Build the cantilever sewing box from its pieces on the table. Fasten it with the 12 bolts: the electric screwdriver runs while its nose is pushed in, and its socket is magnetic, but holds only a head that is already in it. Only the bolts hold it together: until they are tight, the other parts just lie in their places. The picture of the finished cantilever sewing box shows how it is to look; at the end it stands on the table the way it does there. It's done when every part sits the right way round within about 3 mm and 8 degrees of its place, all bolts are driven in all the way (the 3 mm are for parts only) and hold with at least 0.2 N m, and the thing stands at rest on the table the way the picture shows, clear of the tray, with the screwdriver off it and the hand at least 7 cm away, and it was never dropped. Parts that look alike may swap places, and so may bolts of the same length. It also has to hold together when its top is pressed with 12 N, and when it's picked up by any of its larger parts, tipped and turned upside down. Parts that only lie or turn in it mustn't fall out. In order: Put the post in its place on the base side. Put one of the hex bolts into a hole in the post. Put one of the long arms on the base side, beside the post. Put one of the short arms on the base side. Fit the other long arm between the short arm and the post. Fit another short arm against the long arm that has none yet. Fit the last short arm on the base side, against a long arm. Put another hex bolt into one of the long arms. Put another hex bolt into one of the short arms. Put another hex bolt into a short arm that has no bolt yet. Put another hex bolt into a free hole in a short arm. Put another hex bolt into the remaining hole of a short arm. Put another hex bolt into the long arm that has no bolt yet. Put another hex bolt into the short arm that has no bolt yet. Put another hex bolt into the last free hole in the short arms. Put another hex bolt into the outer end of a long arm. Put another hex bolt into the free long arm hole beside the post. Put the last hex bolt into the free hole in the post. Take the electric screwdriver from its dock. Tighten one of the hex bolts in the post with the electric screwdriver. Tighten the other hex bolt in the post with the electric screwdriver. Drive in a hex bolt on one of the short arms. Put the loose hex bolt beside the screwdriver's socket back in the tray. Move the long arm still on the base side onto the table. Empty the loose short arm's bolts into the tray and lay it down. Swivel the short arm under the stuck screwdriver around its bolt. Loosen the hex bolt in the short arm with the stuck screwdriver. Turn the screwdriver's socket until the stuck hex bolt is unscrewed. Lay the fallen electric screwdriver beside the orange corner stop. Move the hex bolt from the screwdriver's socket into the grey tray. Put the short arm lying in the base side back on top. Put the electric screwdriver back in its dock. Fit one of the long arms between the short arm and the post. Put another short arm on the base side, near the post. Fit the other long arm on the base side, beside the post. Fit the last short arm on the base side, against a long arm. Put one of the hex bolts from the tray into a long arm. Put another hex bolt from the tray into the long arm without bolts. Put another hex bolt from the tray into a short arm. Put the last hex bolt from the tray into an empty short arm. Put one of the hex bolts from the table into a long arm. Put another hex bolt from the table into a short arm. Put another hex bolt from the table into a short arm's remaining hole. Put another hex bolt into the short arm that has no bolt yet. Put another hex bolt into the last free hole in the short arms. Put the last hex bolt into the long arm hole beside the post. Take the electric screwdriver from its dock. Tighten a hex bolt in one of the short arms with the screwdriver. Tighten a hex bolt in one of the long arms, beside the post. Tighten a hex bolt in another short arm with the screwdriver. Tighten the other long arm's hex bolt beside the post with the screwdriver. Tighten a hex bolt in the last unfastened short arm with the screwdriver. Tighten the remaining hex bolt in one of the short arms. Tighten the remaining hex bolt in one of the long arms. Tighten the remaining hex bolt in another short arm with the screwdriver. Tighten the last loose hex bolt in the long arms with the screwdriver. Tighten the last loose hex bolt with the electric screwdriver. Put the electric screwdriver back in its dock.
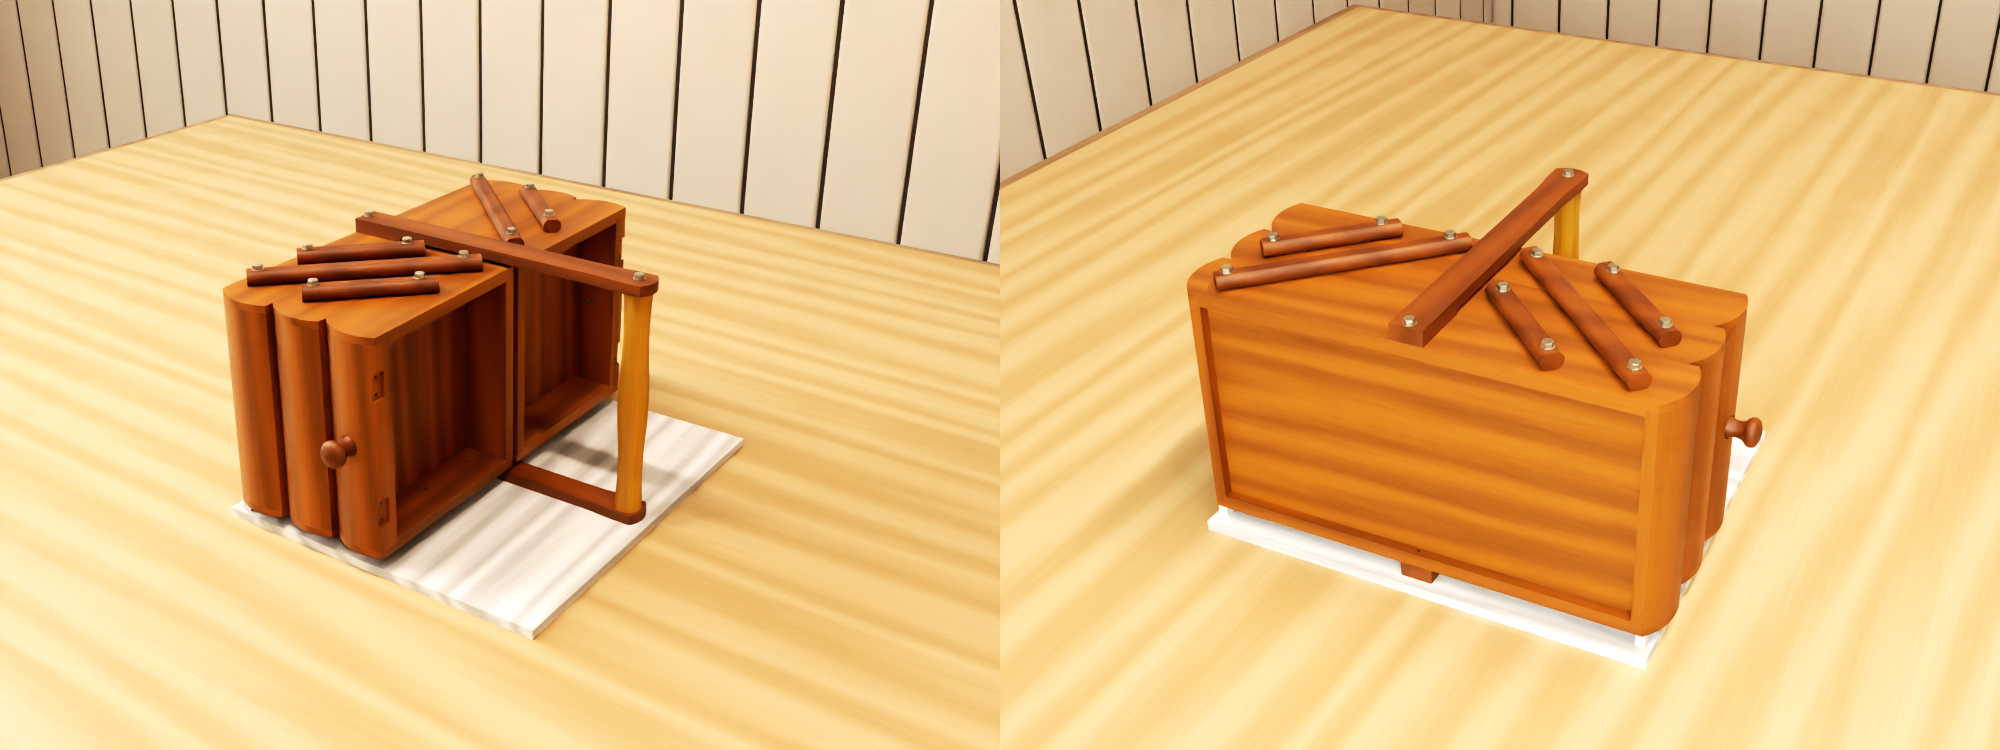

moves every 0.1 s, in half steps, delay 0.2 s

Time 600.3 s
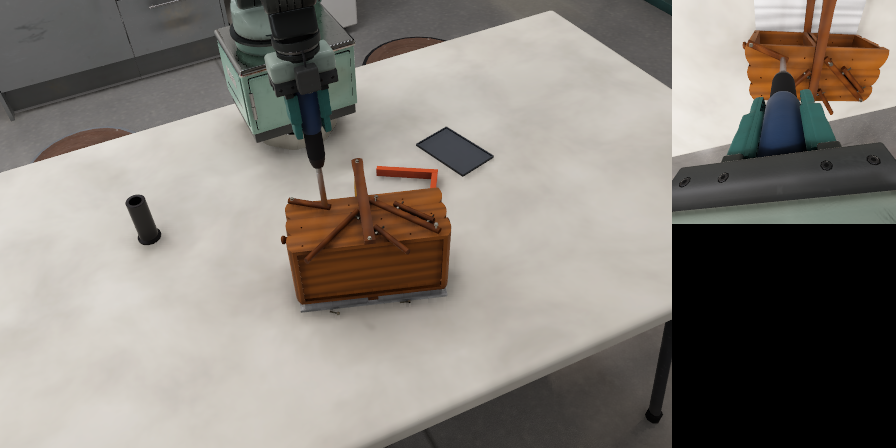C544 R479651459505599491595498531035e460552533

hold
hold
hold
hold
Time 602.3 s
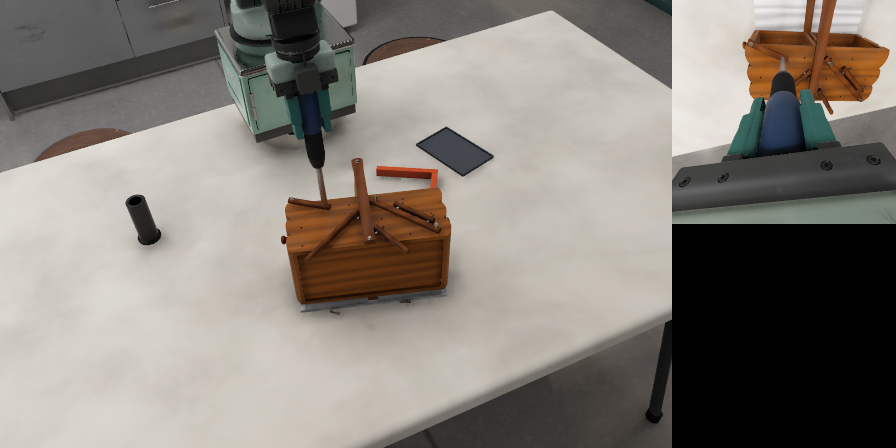C544 R479651459505599491595498531034e460552533

hold
hold
hold
hold
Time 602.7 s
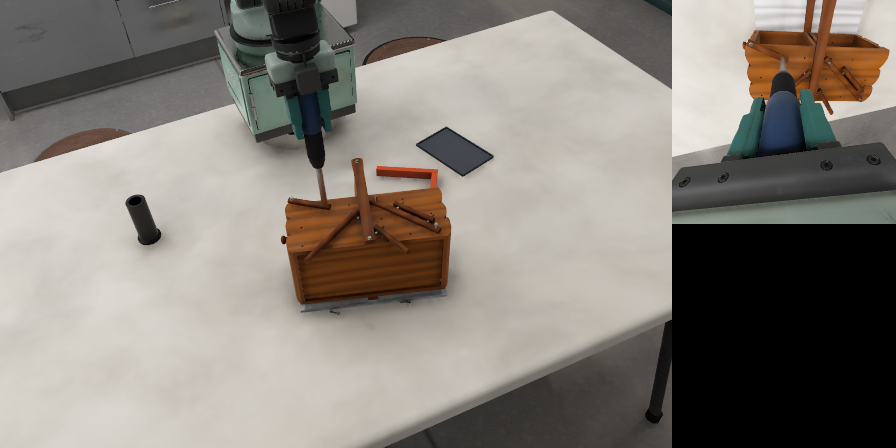C544 R479651459505599491595498531035e460552533

hold
hold
hold
hold
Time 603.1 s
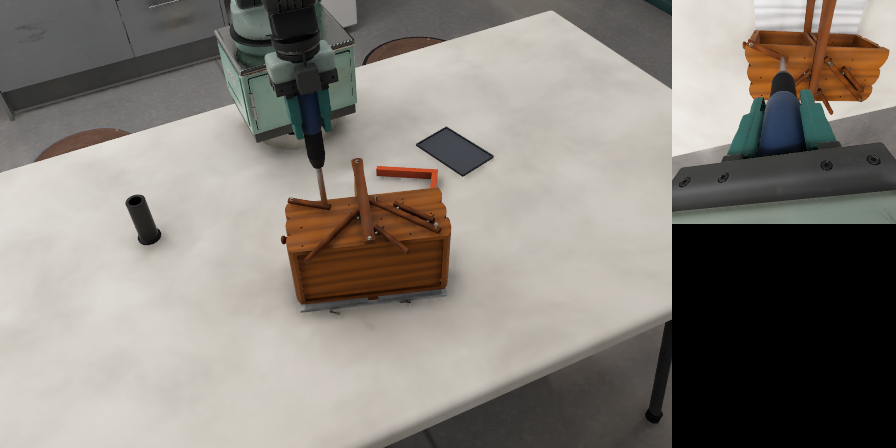C544 R479651459505599491595498531035e460552533

hold
hold
hold
hold
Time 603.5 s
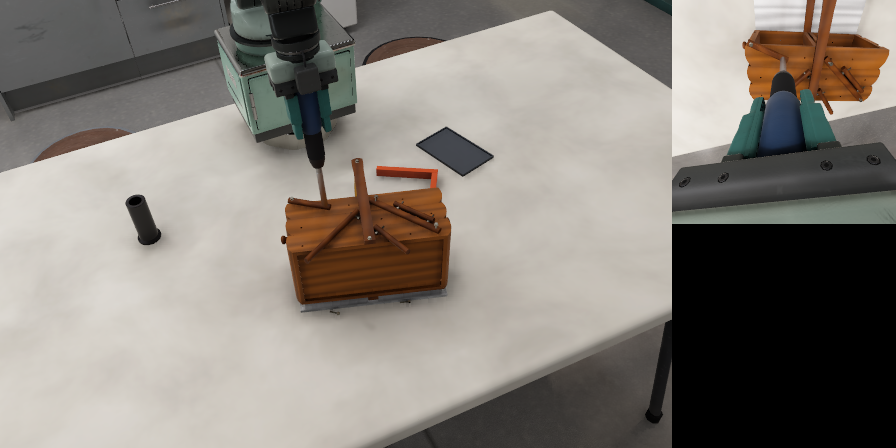C544 R479651459506599491595497531035e460552533

hold
hold
hold
hold
